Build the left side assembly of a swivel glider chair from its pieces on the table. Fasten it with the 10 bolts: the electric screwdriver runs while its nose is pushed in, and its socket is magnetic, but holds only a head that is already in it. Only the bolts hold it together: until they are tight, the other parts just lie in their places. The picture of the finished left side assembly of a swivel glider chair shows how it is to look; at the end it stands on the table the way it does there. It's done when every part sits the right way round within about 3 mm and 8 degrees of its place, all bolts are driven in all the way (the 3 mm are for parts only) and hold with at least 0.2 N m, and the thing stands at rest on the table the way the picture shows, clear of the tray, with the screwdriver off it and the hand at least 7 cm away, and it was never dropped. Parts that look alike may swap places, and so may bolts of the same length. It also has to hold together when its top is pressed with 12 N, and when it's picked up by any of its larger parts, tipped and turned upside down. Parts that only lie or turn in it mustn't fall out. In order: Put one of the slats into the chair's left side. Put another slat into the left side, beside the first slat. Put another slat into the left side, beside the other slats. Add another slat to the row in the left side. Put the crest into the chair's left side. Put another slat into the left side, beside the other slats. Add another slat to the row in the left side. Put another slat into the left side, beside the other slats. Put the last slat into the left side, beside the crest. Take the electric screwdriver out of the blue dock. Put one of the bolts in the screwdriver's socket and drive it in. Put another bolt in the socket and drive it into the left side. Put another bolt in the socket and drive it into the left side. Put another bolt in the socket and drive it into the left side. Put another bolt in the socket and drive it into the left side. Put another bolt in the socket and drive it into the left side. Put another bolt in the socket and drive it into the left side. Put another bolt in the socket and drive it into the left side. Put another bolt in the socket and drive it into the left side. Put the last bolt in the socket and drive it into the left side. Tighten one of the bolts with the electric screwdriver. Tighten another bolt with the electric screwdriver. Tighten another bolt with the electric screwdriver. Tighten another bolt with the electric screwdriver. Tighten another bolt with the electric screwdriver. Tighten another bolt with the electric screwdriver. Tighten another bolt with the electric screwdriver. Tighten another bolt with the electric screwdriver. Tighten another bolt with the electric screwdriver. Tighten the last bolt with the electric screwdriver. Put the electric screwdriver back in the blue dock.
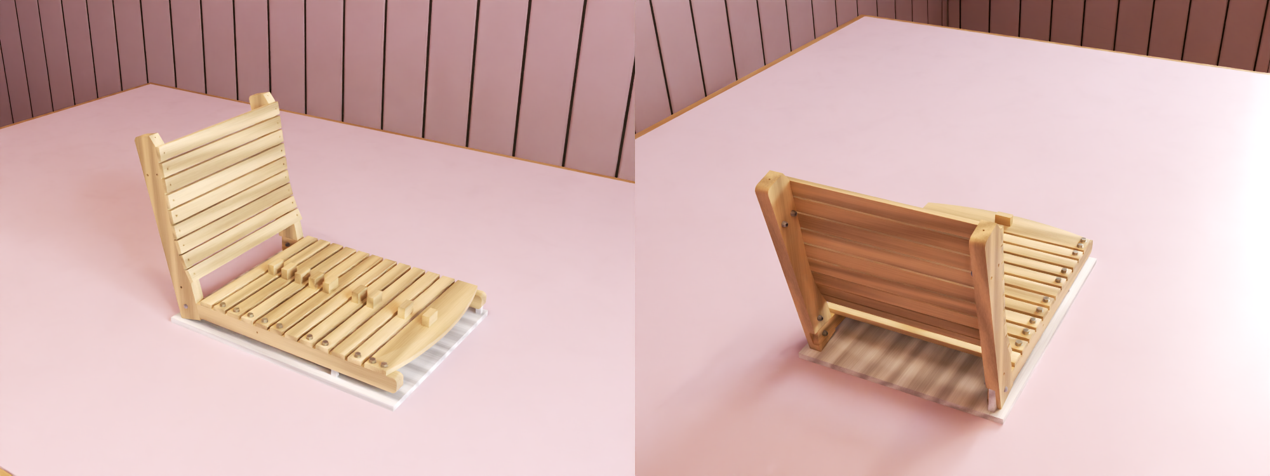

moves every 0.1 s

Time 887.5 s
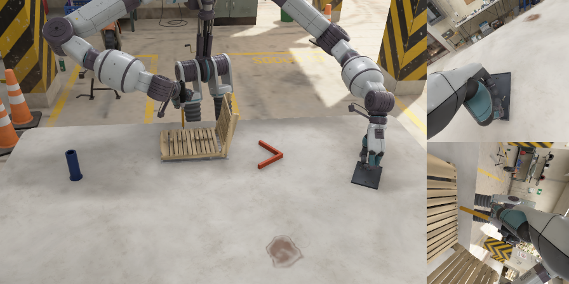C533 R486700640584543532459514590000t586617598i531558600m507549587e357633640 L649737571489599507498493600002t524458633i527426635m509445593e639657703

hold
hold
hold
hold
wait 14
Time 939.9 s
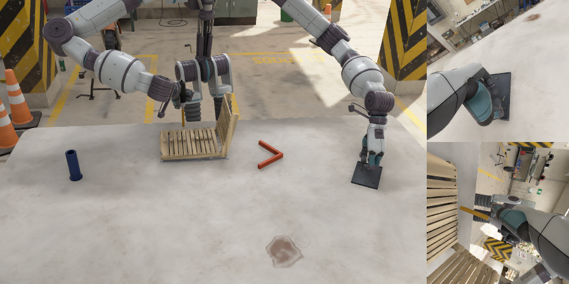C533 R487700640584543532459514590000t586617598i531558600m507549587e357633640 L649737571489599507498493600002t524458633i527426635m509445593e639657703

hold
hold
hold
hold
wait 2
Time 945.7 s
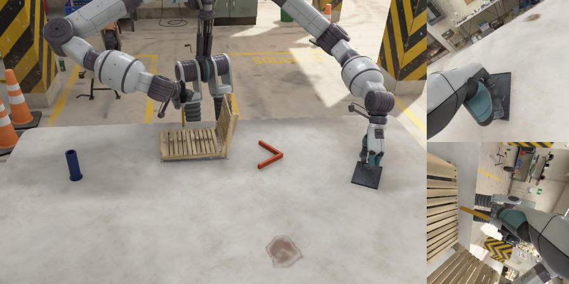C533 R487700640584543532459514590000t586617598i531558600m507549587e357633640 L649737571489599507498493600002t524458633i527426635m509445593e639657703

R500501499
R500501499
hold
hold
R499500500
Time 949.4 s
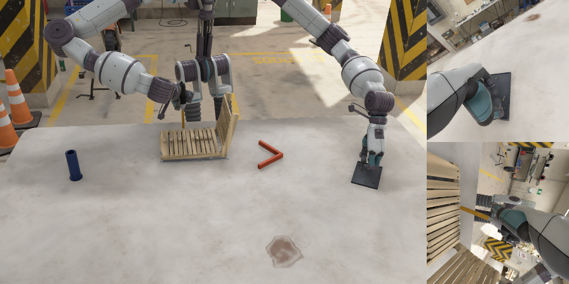C533 R487702639584543532459514590000t586617598i531558600m507549587e358634640 L649737571489599507498493600002t524458633i527426635m509445593e639657703

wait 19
R499500500
R499501499
R499501499
R499501500
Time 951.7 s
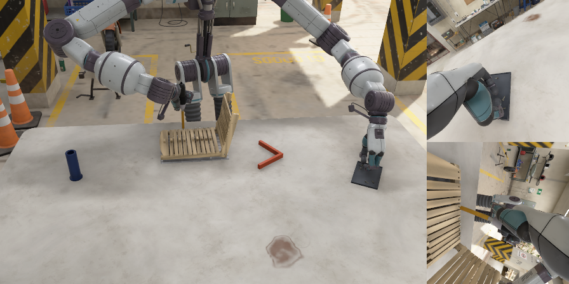C533 R486702639584543532459513590000t586617598i531558600m507549587e358634640 L649737571489599507498493600002t524458633i527426635m509445593e639657703

R500501500
hold
R500500500
R500500501
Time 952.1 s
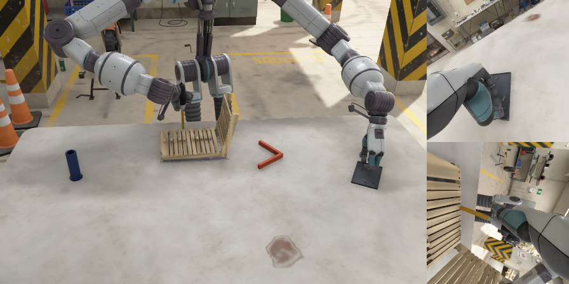C533 R486702639584543532459513590000t586617598i531558600m507549587e358635640 L649737571489599507498493600002t524458633i527426635m509445593e639657703

hold
R500500501
hold
R501500500
hold
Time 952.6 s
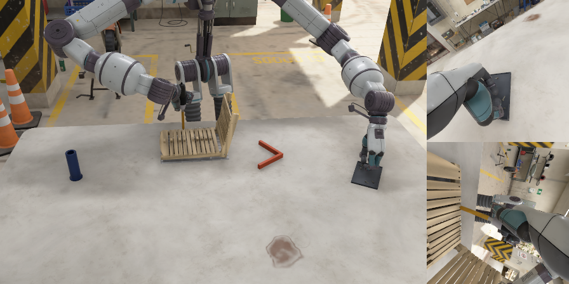C533 R487703639584543532459514590000t586617597i531558600m507549587e358635640 L649737571489599507498493600002t524458633i527426635m509445593e639657703

R499500499
hold
R499501500
hold
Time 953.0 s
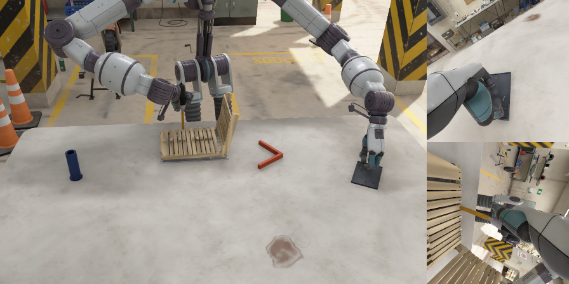C533 R486703639584543532459513590000t586617598i531558600m507549587e358635640 L649737571489599507498493600002t524458633i527426635m509445593e639657703

R500501500
hold
hold
hold
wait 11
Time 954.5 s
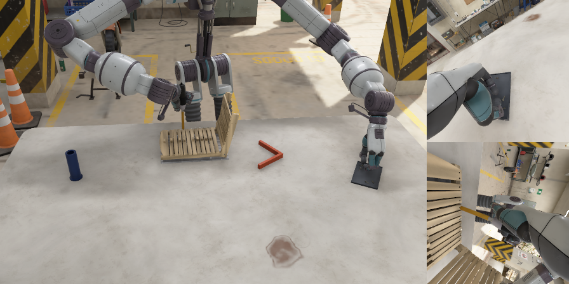C533 R486703639584544532459513590000t586617598i531558600m507549587e358635640 L649737571489599507498493600002t524458633i527426635m509445593e639657703

hold
hold
hold
hold
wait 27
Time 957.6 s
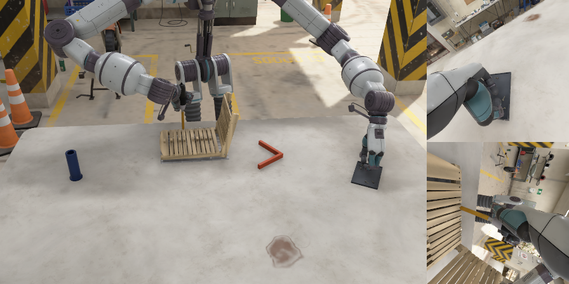C533 R486703639584544532459513590000t586617598i531558600m507549587e358635640 L649737571489599507498493600002t524458633i527426635m509445593e639657703

hold
hold
hold
hold
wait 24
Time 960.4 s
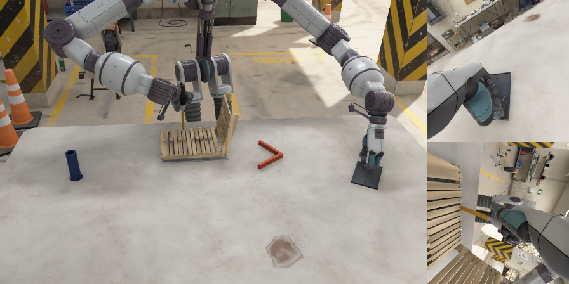C533 R486703639584544532459513590000t586617598i531558600m507549587e358635640 L649737571489599507498493600002t524458633i527426635m509445593e639657703

hold
hold
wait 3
R500501500 L499500500
R500502500 L497500500
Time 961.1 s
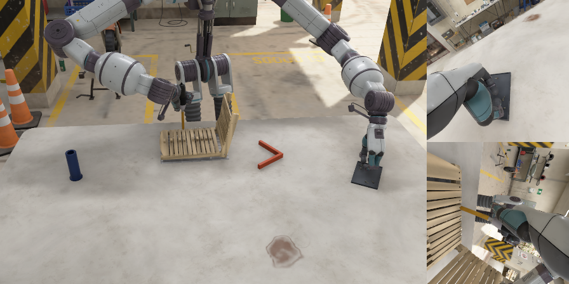C533 R486703639584544532459513590000t586617598i531558600m507549587e358635640 L649737571489599507498493600002t524458633i527426635m509445593e639657703

R500503501 L495502499
R500503501 L494505499
R500503500 L494506499
R500503499 L496507500
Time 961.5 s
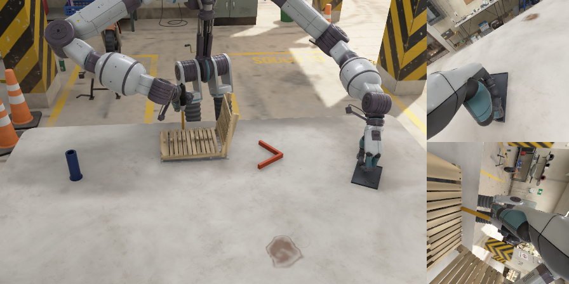C533 R486704639584544532458514590000t586617598i531558600m507549587e358635640 L646739571489599507498493600002t524458633i527426635m509445593e638658703

R500503500 L497506500
L498506500
L500505499
L500505499
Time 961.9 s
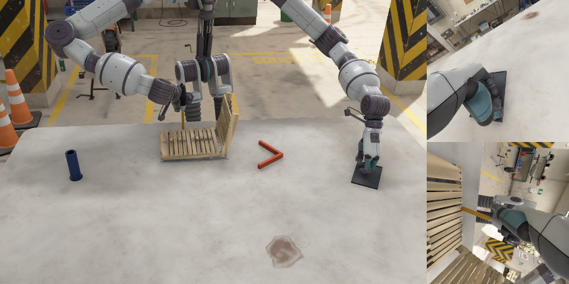C533 R487704640584545532458514590000t586617598i531558600m507549587e358635640 L646742571489599507498493600002t524458633i527426635m509445593e637659702

R500502499 L500504499
L500502500
hold
hold
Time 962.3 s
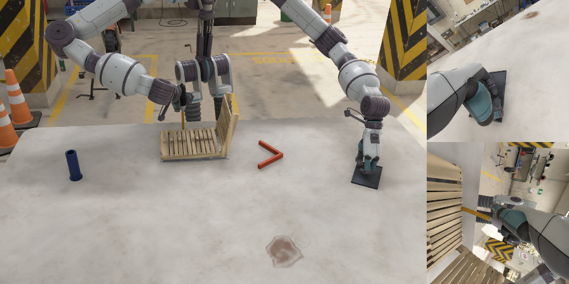C533 R487704639584545532458514590000t586617598i531558600m507549587e358636640 L646742571489599506498493600002t524458633i527426635m509445593e636660702

Lt500496500i500502501
Lt500494500i500504501
Lt500494500i500504501
L500502500t500496500i500505500
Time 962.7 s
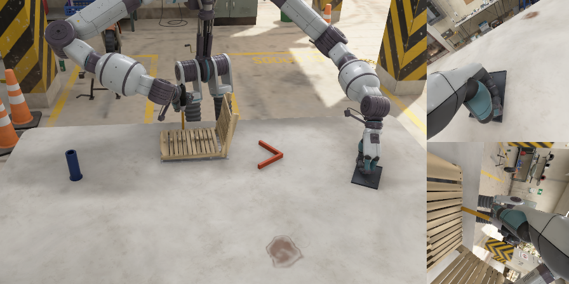C533 R487704639584545532458514590000t586617598i531558600m507549587e358636640 L646742571489599506498493600000t524453633i527429635m509445593e636660702

Lt500496500i500505500
Lt500501500i500500501
Lt500498498i500502499m500500499
Lt501496497i501504498m500501496
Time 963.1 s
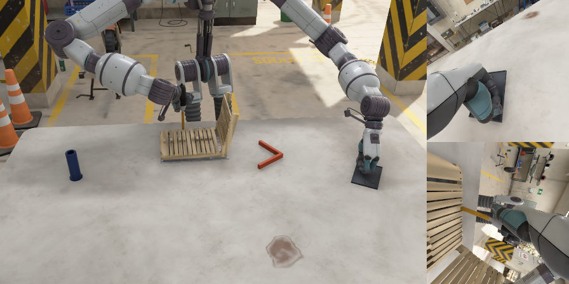C533 R487704639584544532458514590000t586617598i531558600m507549587e358636640 L646743571489599506498493600000t524451633i528433635m509445592e636660702

Lt501494498i501505498
Lm500500496
Lt501496498m500500496
Lt500498499i500502499m500500496
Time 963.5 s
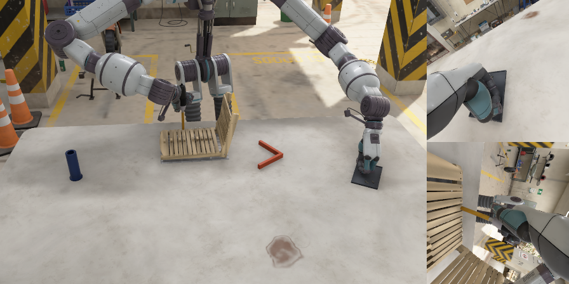C533 R487704639584544532458514590000t586617598i531558600m507549587e358636640 L646743571489599507498493600000t524450633i528434635m509446586e636660702

Lm500500496
Lm500499498
hold
hold
L500500500t501497499
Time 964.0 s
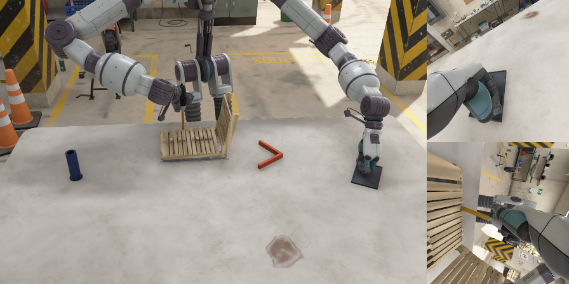C533 R487704639584544532458514590000t586617597i531558600m507549587e358636640 L646743571489599507498493600000t524450633i528434635m509445584e636660702

L500498499
L500496499
L499493499
L499491499
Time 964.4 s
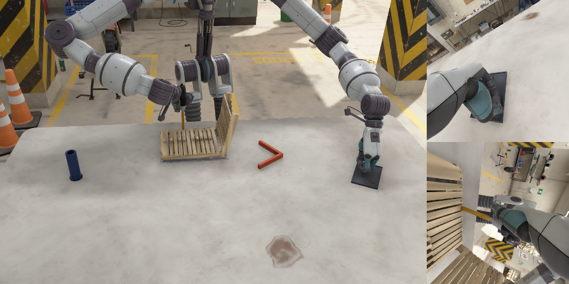C533 R487704639584544532458514590000t586617597i531558600m507549587e358635640 L646740571490599507498493600000t524450633i528434635m509445584e637659702

L499489499
L500489500
L500490500
L501493501
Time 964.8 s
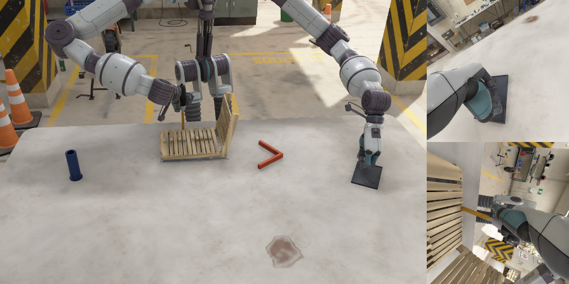C533 R487704639584544532458514590000t586617597i531558600m507549587e358635640 L645736571490599507498493600000t524450633i528434635m509445584e638658703

L500496500
hold
hold
hold
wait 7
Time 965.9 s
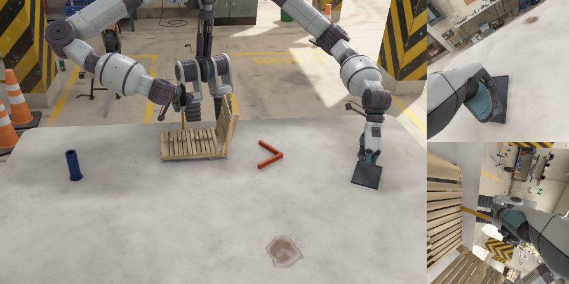C533 R487704639584544532458514590000t586617597i531558600m507549587e358636640 L646735571489599507498493600000t524450633i528434635m509445584e639658703

hold
hold
hold
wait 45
L499497500
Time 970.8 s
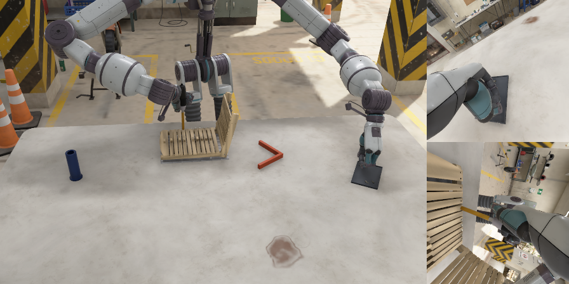C533 R487704639584544532458514590000t586617597i531558600m507549587e358636640 L645735571489599507498493600000t524450633i528434635m509445584e639658703

R500499500 L497489501499501500500
R501498498502500500500 L493478501498503499500e509492509
R502500493505500501500 L487468501496506497500
R504502489509500503500 L483461502495508496500
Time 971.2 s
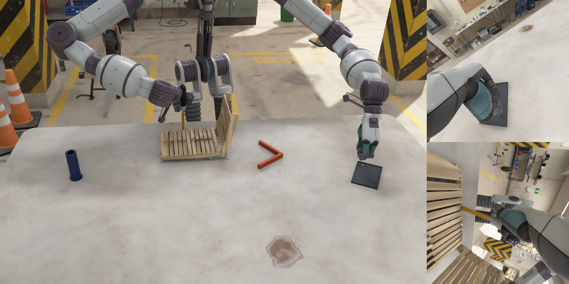C533 R487704638583544534458508591000t586617597i531558600m507549587e359637640 L641724571493600502504498600000t524450633i528434635m509445584e642655707

R506504486513500506500 L481459504495510496500
R507505484514500507500 L481457504494511496500
R507506484515500506500 L480456502493512496500
R508507484515500506500 L477456502493513496500e511486509
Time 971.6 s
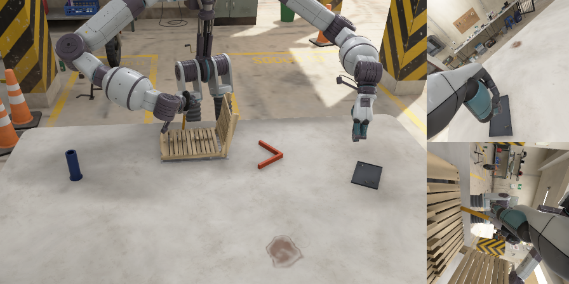C533 R490705632579543543459485590000t586617597i531558600m507549587e368647636 L633705572500600493520507598000t524449633i528434635m509445584e647651713

R508507483515500507500 L473458502493514496500
R507505485513500506500 L471461502493514495500
R505501491507500503500 L469467504493514495500
R502495496 L467470506492514495500
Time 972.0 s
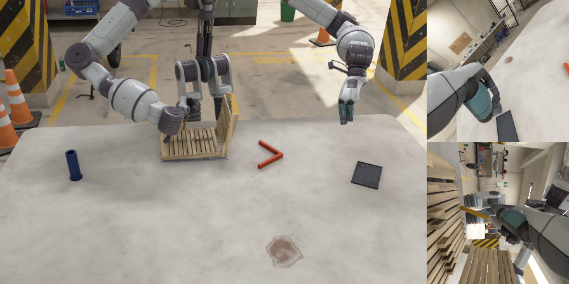C533 R492707627576542550460469586000t586617597i531558600m507549587e376655633 L620689573506598481541515590000t524449633i528434635m509445584e651646716

R500490498500500500500 L465473507492514495500
R500486497 L463478507492514495500
R503481495500501500500 L461482506492514495500
R506476489501503501500 L459487506493514495500
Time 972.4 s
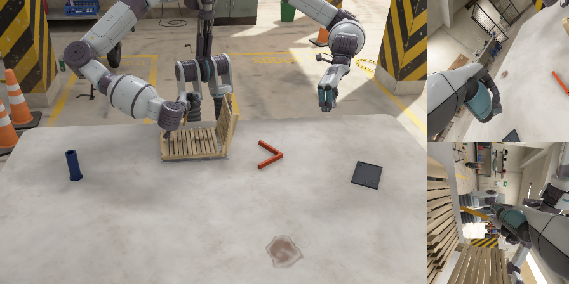C533 R493700625577541549461468587000t586617597i531558600m507549587e376653632 L604679576509594467560521577000t524449633i528434635m509445584e652645719

R511471478503506502500 L459490504493514495500
R515470469504508503500 L458493503492514495500
R518472465505509503500 L457497503492514495500e497504495
R519474463505510503500 L456500504492514495500
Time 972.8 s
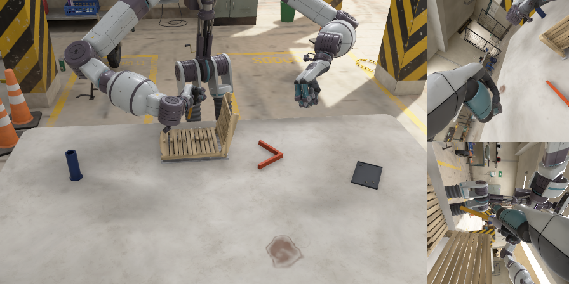C533 R500687611580542543473461588000t586617597i531558600m507549587e378651627 L586677577509589455576523560000t524449633i528434635m509445584e650647717

R518477459505512504500 L455499505492514495500
R517478457506513504500 L454500506492514495500
R516480456506513504500 L454500504492514495500
R516481456506513504500 L453502503492514495500
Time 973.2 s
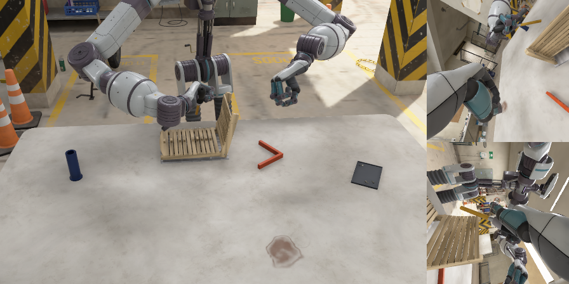C533 R507678592584543532492452587000t586617598i531558600m507549587e384651622 L565676578506582442589522540000t524449633i528434635m509445584e647650713

R518480455506514504500 L452502504492514494500
R518480455506515504500 L452503506493514494500
R517480455506515505500 L453504506493513495500
R516481456507514505500 L453505506493512496500
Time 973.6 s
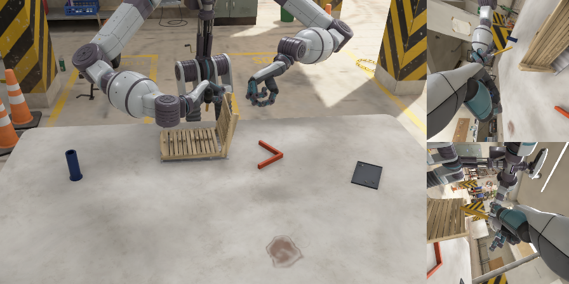C533 R514671574586546521510445583000t586617598i531558600m507549587e390650616 L547677580501575434596518522000t524449633i528434635m509445584e642654706

R516480457506514504500 L454506505494511496500
R516479459505513504500 L456505504494511496500
R516479461505511504500 L459507504495509497500
R516482465504510503500 L463508503496507498500t501496498i501504498m500500499
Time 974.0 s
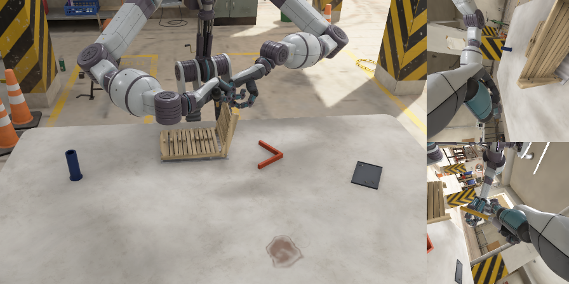C533 R522661553586550509528437573000t586617598i531558600m507549587e397648610 L525680582494569428599513504000t524449633i528434635m509445584e636659698

R516485472502507502500 L467506501497505498500m500500498
R514490481501504501500 L474502498498503499500t501495498i501505498m500500497
R510499492500503501500 L483498494m500499497
R506506500 L491495493t500495497
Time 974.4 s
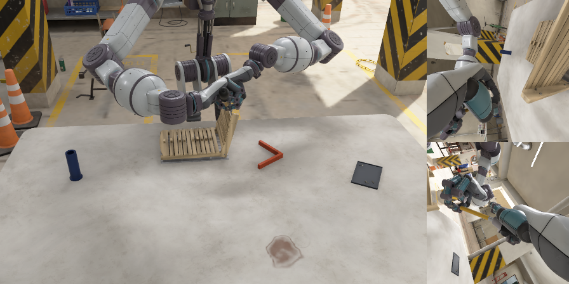C533 R528658547586551506533437570000t586617598i531558600m507549587e403647605 L516681580492567426599511500000t524449633i528434635m509444580e629662692

R502504502 L497494495m500500498
L499497498m500500499
L500499499
L501499499t501495497
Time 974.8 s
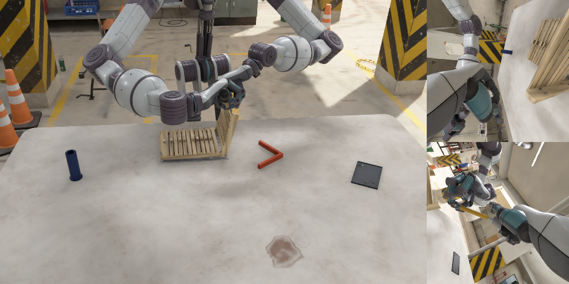C533 R528659547586551505533437570000t586617598i531558600m507549587e403648606 L515679579492567426599512500000t524449633i528434635m509444579e628662690

hold
hold
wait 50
L500499500
L500498498
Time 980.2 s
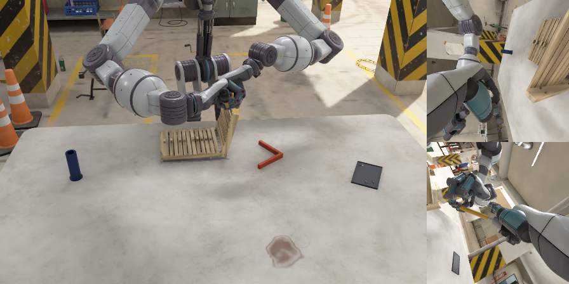C533 R528659547586551505533437570000t586617598i531558600m507549587e403648606 L515679579492567426599512500000t524449633i528434635m509444579e628661690

L500497497500500501500t502495497
L499496496500499501500
L499495496500499501500
L499495496
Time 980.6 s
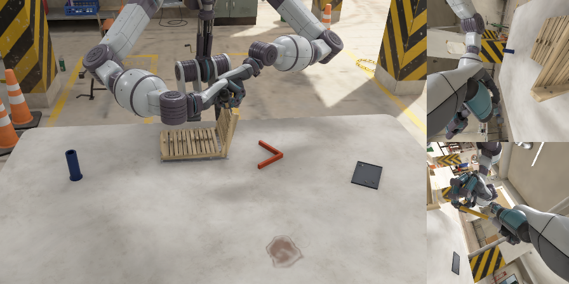C533 R528659547586551505533437570000t586617598i531558600m507549587e403648606 L515677577492567426599513501000t524450633i528434635m509444579e628661689

L500496497
L500498498
L500499498
L499498498
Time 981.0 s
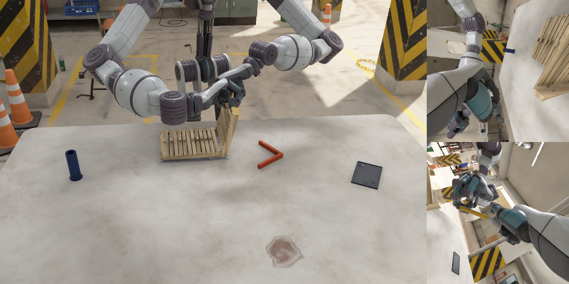C533 R528659547586551505533437570000t586617598i531558600m507549587e403648606 L515676576492567426599513501000t524450633i528434635m509444579e628660688

L499497498
L500498498
L501499497
hold
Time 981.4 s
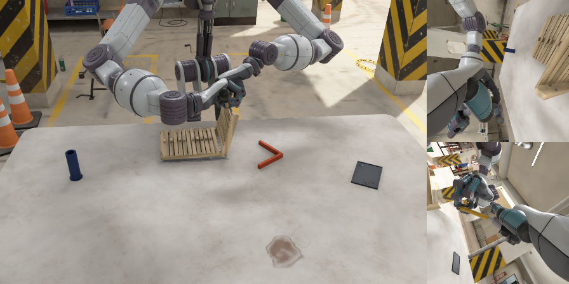C533 R528659547586551505533437570000t586617598i531558600m507549587e403647606 L515676575492567426599513501000t525450633i528434635m509444579e628660687

L500500498
L500500498t500495497
L500501498
L500500498502500500500
